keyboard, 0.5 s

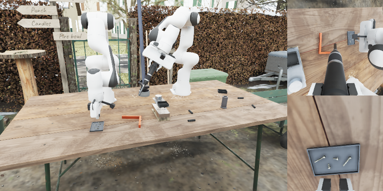R -280 498 1007, 0 100 0, 3 0 -100, 12. L 60 221 1116, -47 84 -29, -87 -50 -4, 33. Camera 575, 0 34 94, 100 0 0

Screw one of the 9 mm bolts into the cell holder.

L> a2 s1 x10
